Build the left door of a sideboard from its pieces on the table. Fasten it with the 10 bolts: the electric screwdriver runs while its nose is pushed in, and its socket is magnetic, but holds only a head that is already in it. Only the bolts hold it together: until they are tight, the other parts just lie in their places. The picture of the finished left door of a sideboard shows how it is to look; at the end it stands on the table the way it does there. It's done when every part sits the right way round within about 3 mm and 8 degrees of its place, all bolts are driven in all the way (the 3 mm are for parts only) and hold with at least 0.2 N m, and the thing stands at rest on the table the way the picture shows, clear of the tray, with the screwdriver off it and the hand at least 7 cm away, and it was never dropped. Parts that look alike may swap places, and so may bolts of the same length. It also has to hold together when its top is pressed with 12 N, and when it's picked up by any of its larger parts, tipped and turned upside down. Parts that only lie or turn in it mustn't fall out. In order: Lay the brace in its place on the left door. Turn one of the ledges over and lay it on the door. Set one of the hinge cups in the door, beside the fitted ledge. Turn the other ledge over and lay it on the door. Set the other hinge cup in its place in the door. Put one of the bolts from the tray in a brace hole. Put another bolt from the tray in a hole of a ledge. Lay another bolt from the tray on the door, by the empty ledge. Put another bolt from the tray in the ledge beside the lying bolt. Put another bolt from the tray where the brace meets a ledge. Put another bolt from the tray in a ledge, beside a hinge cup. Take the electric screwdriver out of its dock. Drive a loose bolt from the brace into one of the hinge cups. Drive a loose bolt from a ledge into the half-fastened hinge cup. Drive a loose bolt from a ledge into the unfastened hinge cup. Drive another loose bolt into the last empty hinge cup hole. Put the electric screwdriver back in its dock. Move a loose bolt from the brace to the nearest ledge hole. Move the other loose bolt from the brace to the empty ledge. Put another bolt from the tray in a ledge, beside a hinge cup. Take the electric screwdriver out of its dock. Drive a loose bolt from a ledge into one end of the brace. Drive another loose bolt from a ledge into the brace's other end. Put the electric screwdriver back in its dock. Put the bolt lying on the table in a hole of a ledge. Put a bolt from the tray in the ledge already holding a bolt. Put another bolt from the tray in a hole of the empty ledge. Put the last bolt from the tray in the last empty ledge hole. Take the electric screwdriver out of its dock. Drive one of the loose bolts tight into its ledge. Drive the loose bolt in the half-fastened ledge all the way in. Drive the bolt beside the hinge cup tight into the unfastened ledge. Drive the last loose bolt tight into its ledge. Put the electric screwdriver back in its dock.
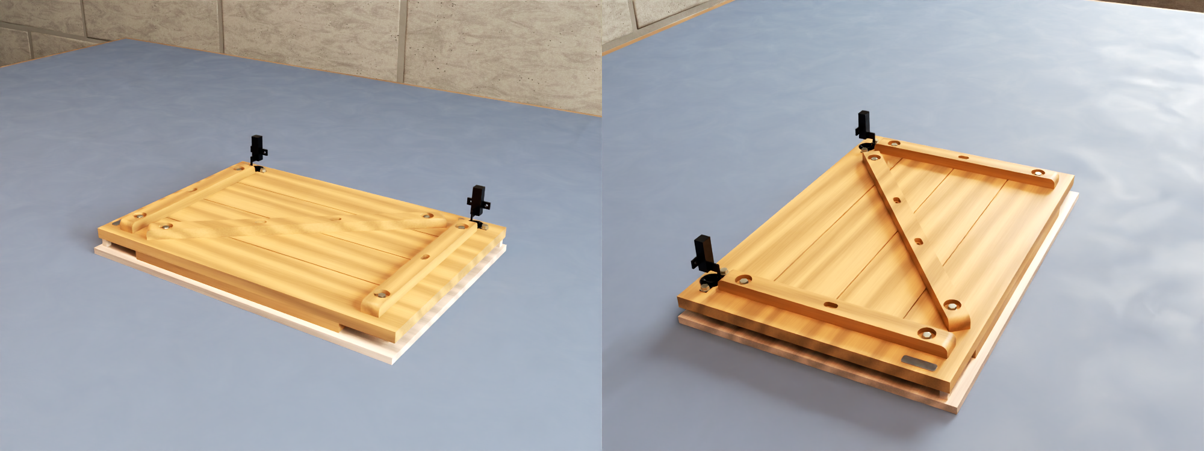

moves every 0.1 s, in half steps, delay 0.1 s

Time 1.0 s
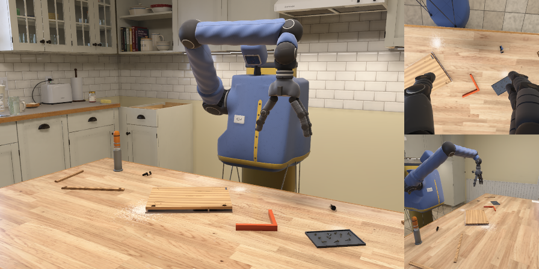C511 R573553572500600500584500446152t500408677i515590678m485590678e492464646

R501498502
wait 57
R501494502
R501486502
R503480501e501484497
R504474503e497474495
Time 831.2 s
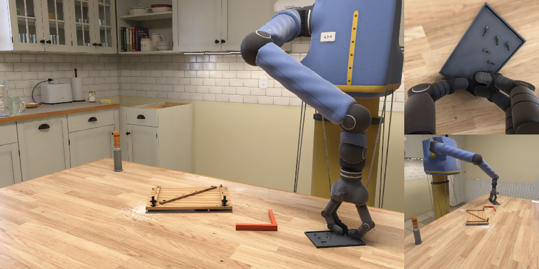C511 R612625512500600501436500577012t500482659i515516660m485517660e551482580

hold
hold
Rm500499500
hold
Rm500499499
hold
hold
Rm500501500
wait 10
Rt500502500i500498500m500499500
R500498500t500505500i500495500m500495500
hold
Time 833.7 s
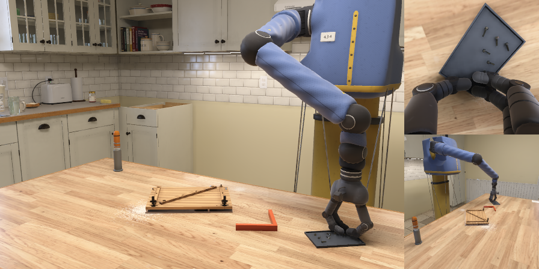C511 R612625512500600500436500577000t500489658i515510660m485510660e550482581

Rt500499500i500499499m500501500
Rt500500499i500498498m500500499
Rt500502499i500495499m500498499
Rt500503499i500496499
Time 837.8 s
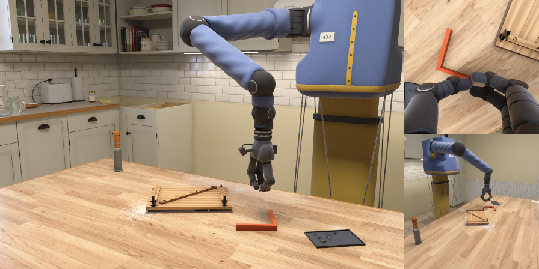C511 R549602549500600500476500597000t500490658i515508660m485507659e495463624

R421498552501516502500
R420500550503516501500
R419498548502516499500e466494568
R417496549500516500500
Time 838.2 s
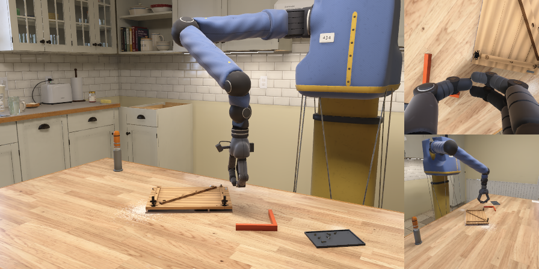C511 R531602560500600500488500599000t500490658i515508660m485507659e486462640

R416496552501518502500i500499500
R417498554501518502500
R417498554500516500500e475494572
R416498552500516500500
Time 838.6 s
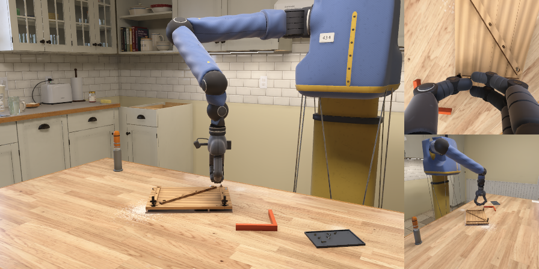C511 R512602572500600500501500600000t500490658i515508661m485507659e479460657

R420498546499516503500
R420504546499516503500
R421506547500516500500i500498499e487500555
R420506550500516500500
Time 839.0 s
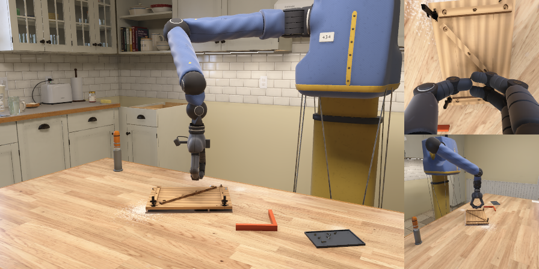C511 R493603582500600500514500599000t500490658i515508661m485507659e475459672

R421506552501516502500
R422508554501518502500
R419512553500518500500e494504547
R422512549498516501500
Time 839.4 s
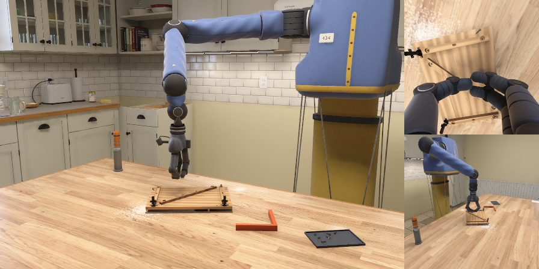C511 R475606594500600500526500596000t500490658i515508661m485507659e473460684

R434510543499516503500
R450510535501514502500
R466508526500508500500
R478508519
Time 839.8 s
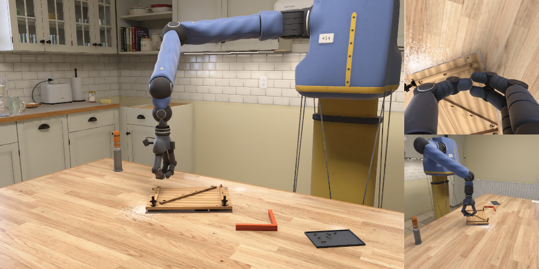C511 R462608602500600500536500593000t500490658i515508661m485507659e472461692

R483512515
R491518509
R497522504e504512485
R500516500
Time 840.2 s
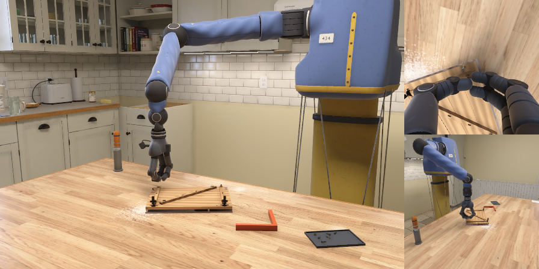C511 R457613605500600500537500593000t500490658i515508661m485507659e472462694

R502506499499502503500
hold
hold
hold
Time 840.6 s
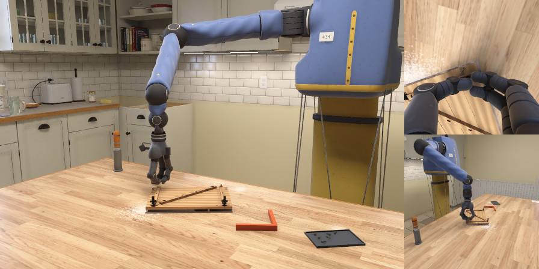C511 R457615605499600500538501593000t500490658i515508661m485507659e472463693

hold
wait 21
Ri500498498
hold
hold
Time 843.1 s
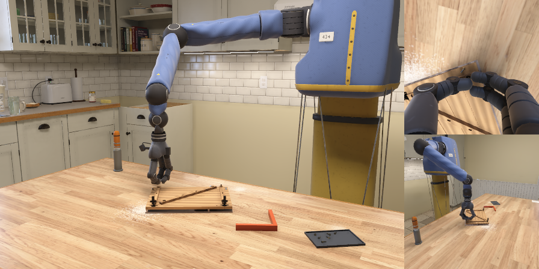C511 R457615605499600500538501593000t500490658i515508660m485507659e472463693

R503498501i500498499
R504504500501500497500
R504510500
R503508501
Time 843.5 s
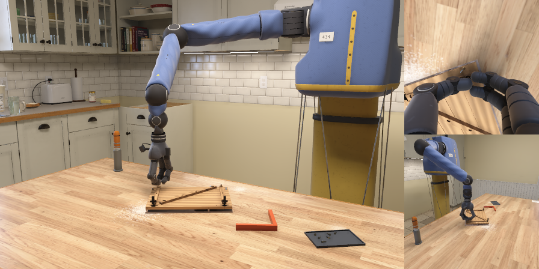C511 R457616605500600500538500593000t500490658i515508660m485507659e472463692

hold
hold
hold
hold
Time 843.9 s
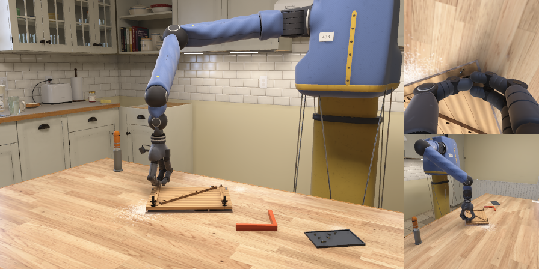C511 R457617605500600500538500593000t500490658i515507659m485507659e472464692

hold
hold
hold
hold
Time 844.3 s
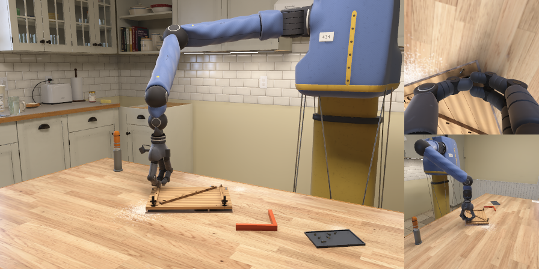C511 R457617605500600500538500593000t500491658i515506659m485507659e472464692

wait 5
R504494503
R505494502
hold
R503496501
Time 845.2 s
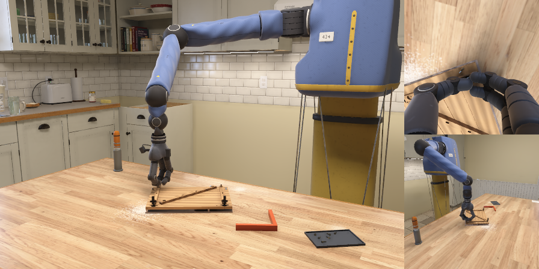C511 R458617605500600500538500593000t500491658i515506659m485507659e472464692

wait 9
R503498501
R503500501
hold
hold
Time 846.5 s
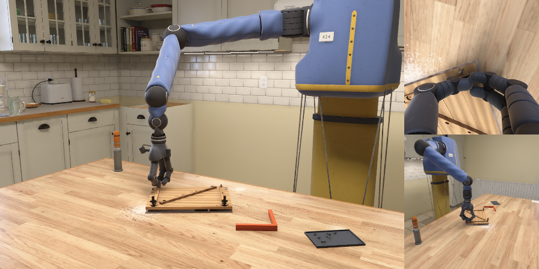C511 R458617606500600500538500593000t500491658i515506659m485507659e472464692

hold
hold
hold
hold
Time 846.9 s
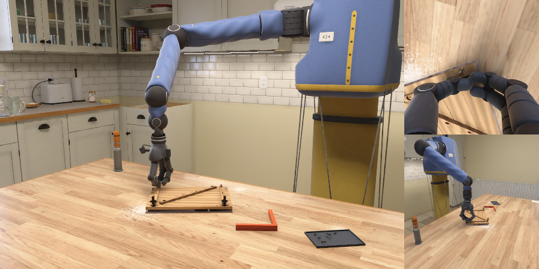C511 R458617605500600500538500593000t500491658i515506659m485507659e472464692

hold
Rt500499500i500502500m500501500
Rt500495501i500506501m500505501
Rt500492501i500509501m500508501
